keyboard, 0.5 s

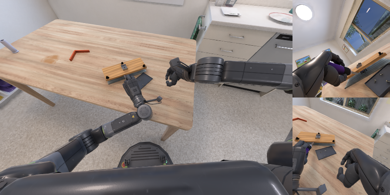R 104 384 336, -38 93 2, 3 -2 100, 1, tips 17 35 106, 18 59 107, 7 43 74, -10 40 66, -21 39 60. L -96 445 389, -43 51 75, 21 86 -46, 23, tips 15 -26 124, 23 -63 125, 6 -63 125, -10 -43 56, -22 -42 51. Base. Head -3 53. Camera 556, 0 85 53, 100 0 0

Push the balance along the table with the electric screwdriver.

L> a5 w11 x15
